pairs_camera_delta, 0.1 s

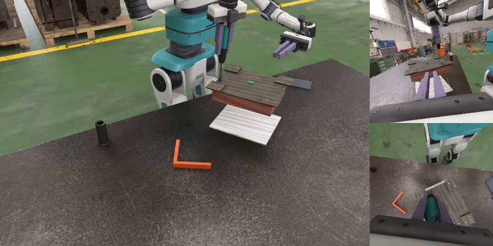R 136 -268 1185, -4 76 65, 89 -27 37, 27. L 394 -289 1372, -69 53 -49, -72 -41 56, 13. Base. Camera 802, 0 -81 -59

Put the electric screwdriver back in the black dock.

R: position x=+1 y=-1 z=-2 rotation rx=-0.4 ry=+12.5 rz=+9.2 grip=-27 | L: rotation rx=+0.1 ry=+0.0 rz=+0.1 | base forward=+0 left=+0 turn_left=+0.0
